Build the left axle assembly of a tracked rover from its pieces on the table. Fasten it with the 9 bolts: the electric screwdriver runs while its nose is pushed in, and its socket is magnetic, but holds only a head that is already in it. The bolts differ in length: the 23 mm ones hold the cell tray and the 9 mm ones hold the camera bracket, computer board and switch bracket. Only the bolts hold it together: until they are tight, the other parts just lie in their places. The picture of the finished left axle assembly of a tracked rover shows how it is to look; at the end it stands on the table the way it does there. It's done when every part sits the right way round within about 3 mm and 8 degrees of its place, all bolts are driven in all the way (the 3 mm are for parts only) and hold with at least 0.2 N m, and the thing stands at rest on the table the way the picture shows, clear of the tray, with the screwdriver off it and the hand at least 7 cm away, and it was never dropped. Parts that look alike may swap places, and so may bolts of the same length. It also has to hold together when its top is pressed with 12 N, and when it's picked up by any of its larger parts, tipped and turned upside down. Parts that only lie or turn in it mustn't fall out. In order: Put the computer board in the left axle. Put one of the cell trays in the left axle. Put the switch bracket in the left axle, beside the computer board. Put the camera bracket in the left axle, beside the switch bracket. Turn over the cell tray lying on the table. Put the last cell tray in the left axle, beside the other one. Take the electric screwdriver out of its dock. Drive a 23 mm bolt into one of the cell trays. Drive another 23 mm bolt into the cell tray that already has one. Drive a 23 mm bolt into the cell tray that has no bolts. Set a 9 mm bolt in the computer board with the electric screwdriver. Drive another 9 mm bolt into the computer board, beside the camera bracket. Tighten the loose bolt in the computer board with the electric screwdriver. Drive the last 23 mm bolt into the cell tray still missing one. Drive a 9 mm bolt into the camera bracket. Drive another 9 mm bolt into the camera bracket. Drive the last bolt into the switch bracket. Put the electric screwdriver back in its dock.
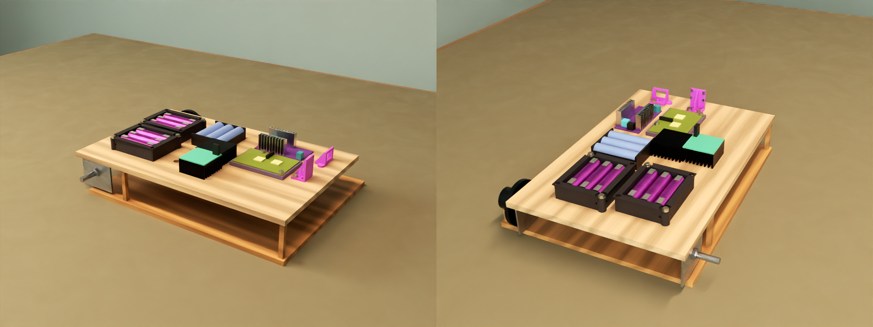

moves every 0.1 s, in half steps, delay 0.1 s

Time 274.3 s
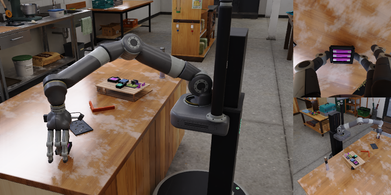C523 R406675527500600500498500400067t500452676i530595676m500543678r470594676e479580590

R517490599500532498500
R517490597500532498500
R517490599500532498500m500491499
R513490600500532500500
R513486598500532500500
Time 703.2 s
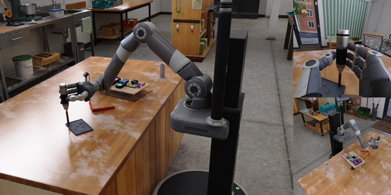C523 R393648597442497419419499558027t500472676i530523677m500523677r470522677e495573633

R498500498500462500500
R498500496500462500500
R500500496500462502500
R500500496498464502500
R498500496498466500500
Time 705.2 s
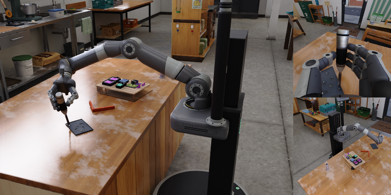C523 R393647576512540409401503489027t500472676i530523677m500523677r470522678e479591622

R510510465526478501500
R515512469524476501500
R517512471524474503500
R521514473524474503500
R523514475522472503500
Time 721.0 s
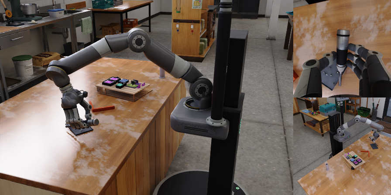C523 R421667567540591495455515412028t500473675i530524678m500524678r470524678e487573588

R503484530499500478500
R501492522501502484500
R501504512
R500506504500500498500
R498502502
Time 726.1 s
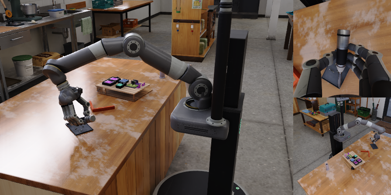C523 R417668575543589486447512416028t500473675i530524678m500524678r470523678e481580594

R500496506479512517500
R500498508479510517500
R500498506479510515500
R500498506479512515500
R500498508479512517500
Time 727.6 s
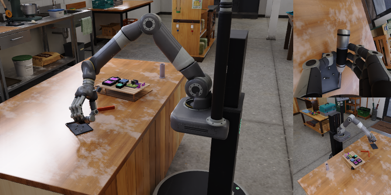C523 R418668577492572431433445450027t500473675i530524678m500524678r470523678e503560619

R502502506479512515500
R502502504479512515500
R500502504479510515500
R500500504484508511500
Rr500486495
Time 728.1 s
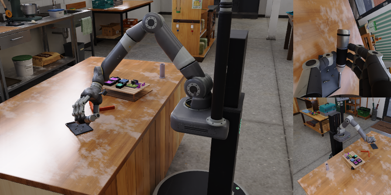C523 R418668578475556421437429469027t500473675i530524678m500523678r470523678e506561628

R500498500506496498500
R500498496516490489500
R500496494521486483500
R498494494525484481500
R496494496527484479500
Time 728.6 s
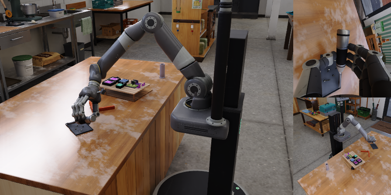C523 R418668577485566426435438457027t500473675i530524677m500523678r470523678e506560625

R496494496529484479500
R496494494529484479500i500485495
R496496494527484479500
R494498496525486481500
R490498500521488485500
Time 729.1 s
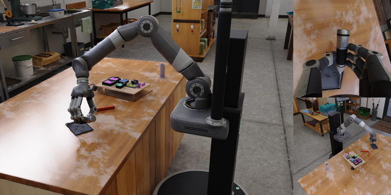C523 R418668577509583446433465434028t500473675i530524678m500523678r470523678e499562613

R492496500519488485500
R494498498519488485500
R494500496521488485500
R496498496521486487500
R496498496519486487500
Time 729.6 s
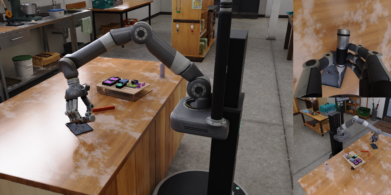C523 R417668576527590464437488423028t500473675i530524678m500523678r470523678e491568605

R496498496519488485500
R496500494519488485500
R496502494519486485500
R498500496519486487500
R496500496519488487500i500484494
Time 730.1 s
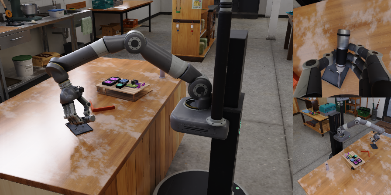C523 R416668576542590485446511416028t500472675i530524678m500523678r470522678e483578597

R498498496514490491500
hold
R502498498t500525491
R506496496
R510492492
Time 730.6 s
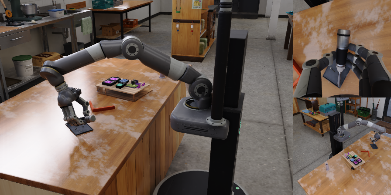C523 R416668575547588494451520415028t500472676i530524677m500523678r470522678e480583592

R512486491
R502482492498500496500t500526490
R490480490496500494500i500485495
R480484491494500492500
R478484493494500492500
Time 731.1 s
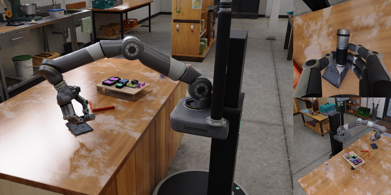C523 R416664573549587492452519415028t500472676i530524677m500523678r470522678e480583591

R484492495
R494496498500500498500
hold
R500498500
hold
hold
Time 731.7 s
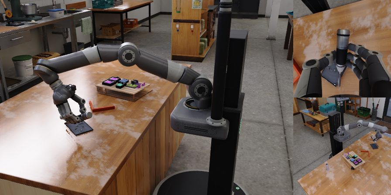C523 R414663572552585490452519414028t500472676i530524677m500523678r470522678e475591591

hold
hold
hold
hold
hold
hold
hold
hold
hold
hold
hold
hold
hold
Rr500487496
hold
hold
Rr500486495
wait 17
R504496506494498502500
R509494518486496507500
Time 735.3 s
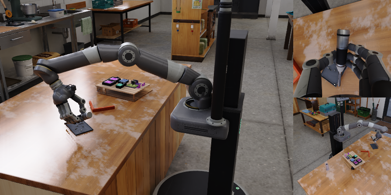C523 R414663572552585490453519414028t500472676i530524677m500523678r470523678e475591591

R516492531478496509500
R520492539471494511500
R520494545467492514500
R520494549465492514500
R520496549465494514500e531468559
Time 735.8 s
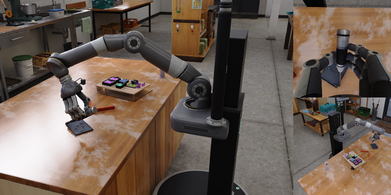C523 R418662581544585472458492410028t500472676i530524677m500523678r470523678e482579603

R520498549465494514500
R518502549467492512500
R516506549466490510500
R512512541470492509500
R509514528478496507500
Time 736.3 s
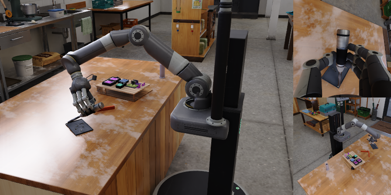C523 R423663593538576448467458415028t500472676i530524677m500523678r470523678e489575620

R505510514488498503500
R500508504
R496504500
R494500500
R494498508502494500500
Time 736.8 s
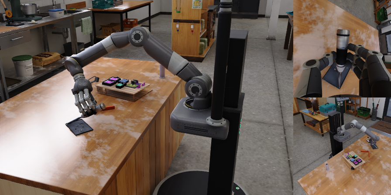C523 R423665596537573443470451418028t500472676i530524677m500523678r470523678e489577626

R493498520500482500500
R494500532500472500500
R492502540500466500500
R490500539500464500500
R490500533500470500500
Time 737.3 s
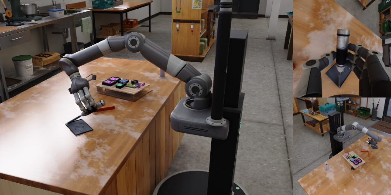C523 R422665604549573452489451413028t500472676i530524677m500523678r470522678e483585626

R497504522498480504500
R506512510496490510500i500486495
R508512502498496510500
R504504500500500506500
hold
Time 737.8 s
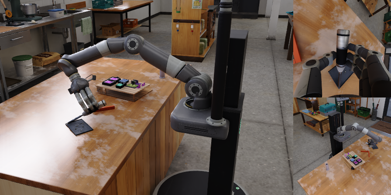C523 R423667608550576458502450413028t500472676i530524677m500523678r470522678e482588627

hold
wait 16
Rr500487496
hold
hold
hold
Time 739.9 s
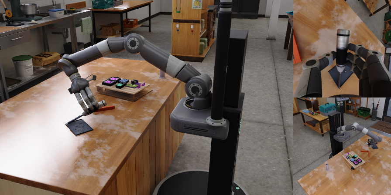C523 R423667608549576458502450413028t500472676i530524677m500523678r470523678e483587627

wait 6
R496500500
R494500500
R494500498508496504500
R496498496518490505500
R498496494524488507500
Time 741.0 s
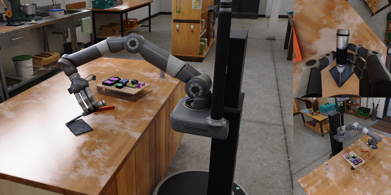C523 R422667608549578462505454411028t500472676i530524677m500523678r470523678e482587626

R498498494524488507500
R498496494524488507500
R498498494526488507500
R498498494526488509500
R498498494524488509500
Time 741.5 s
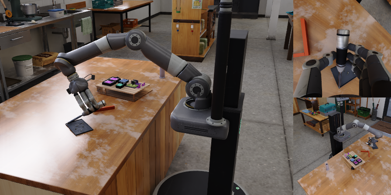C523 R423668607547587487517476404028t500472676i530524677m500523678r470523678e484580617

R498498494524488507500
R498500494524486507500
R498500494524486507500
R498498494524488507500
R498498494524488507500
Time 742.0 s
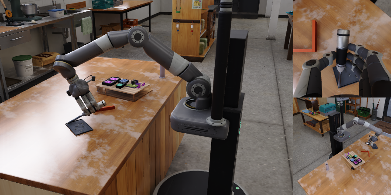C523 R423668607541590512529499404028t500472676i530524677m500523678r470523678e487574608

R498498494524488507500
R498500496526486507500
R498502496526486507500
R498500494524488507500
R498500494524488507500
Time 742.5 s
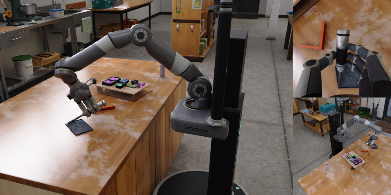C523 R423668606533587536538523411028t500472676i530524677m500523678r470523678e489570599

R500502494524488507500
R500502494524486509500
R498502496524486507500
R498502496524488507500
R498502496516492505500
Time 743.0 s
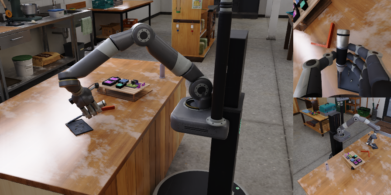C523 R424669606522578558545544423028t500472676i530524677m500523678r470523678e492568591

hold
R498498502492504496500
R500498504480510493500
R498496508472512491500
R498496508467514490500
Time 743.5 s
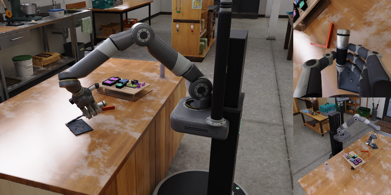C523 R424669605525581553544540419028t500472676i530524677m500523678r470523678e492568591

R498496508467516490500
R496496508468516492500
R496496506465518490500
R496498508467516490500
R494498506472514491500
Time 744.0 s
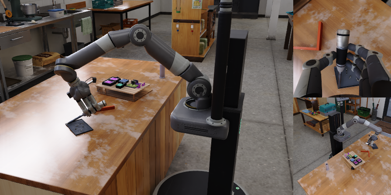C523 R424668606538590521533508406028t500472676i530524677m500523678r470523678e489571602

R494498502474512493500i500486496
R494500504476512493500
R494500506478512493500m500485494r500486495
R496500506478512493500
R496500504476512493500
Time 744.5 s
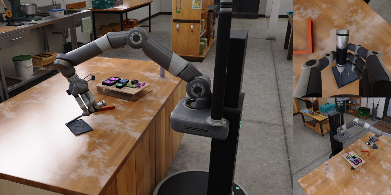C523 R423668607545589495522484404028t500472676i530523678m500523678r470523678e486576612

R496500506476514493500
R496500506476514493500
R498500506478512493500r500485495
R498502506478512493500
R498500506478514493500
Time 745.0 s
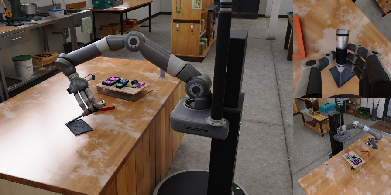C523 R422668608549582471510461408028t500472676i530523677m500523677r470523678e483583621

R498500504480512495500
R498500504488508497500
R500500500
R504498502
R508496504
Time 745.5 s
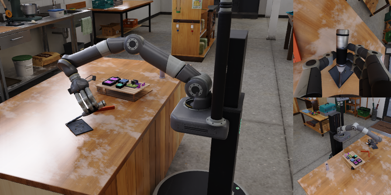C523 R422668608550576458503450413028t500472676i530523677m500523677r470523678e482588627

R512492503
R512486503
R505480512500500496500
R495478522502500492500
R489484529502500490500
